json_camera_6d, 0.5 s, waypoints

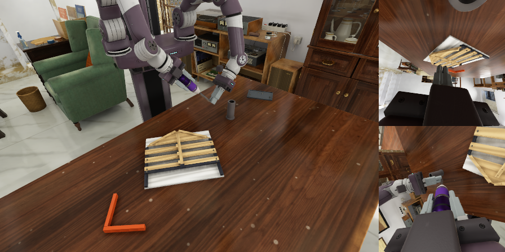R -5 -177 838, 64 39 66, -58 81 8, 35. L 111 -120 956, -52 85 13, 54 44 -72, 2. Base. Camera 1423, -5 -78 -63
{"right": {"position": [-0.005, -0.177, 0.838], "rotation": [0.504, 0.432, -0.748, -0.576, 0.813, 0.081], "gripper": 0.035}, "left": {"position": [0.111, -0.120, 0.956], "rotation": [0.663, 0.303, 0.684, 0.540, 0.440, -0.718], "gripper": 0.002}, "base": [0.000, 0.000, 0.000]}

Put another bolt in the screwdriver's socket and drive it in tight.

{"right": {"position": [0.001, -0.179, 0.843], "rotation": [0.505, 0.433, -0.746, -0.572, 0.816, 0.086], "gripper": 0.000}, "left": {"position": [0.110, -0.121, 0.955], "rotation": [0.661, 0.308, 0.685, 0.540, 0.439, -0.718], "gripper": 0.000}, "base": [0.000, 0.000, 0.000]}
